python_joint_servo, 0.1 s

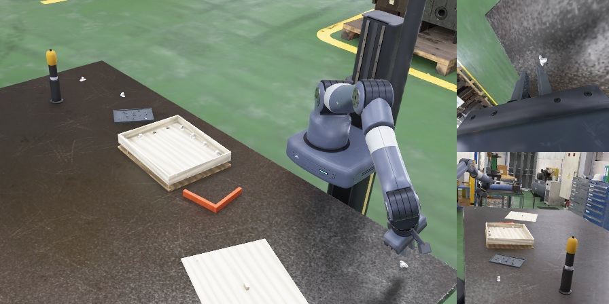R joints -52 68 39 22 91 -36, 354 506 67, -46 0 -89, 88 -9 -46, 19. Torso joints 430. Base. Camera 1514 964 1062, -60 -60 -54, -73 68 5
arm.servo_j([-0.904, 1.185, 0.674, 0.376, 1.587, -0.628])
arm.gripper.move(0.019)
torso.move(0.430)
base.move(0.000, 0.000, 0.000)

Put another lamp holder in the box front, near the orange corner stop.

arm.servo_j([-0.886, 1.225, 0.624, 0.424, 1.639, -0.380])
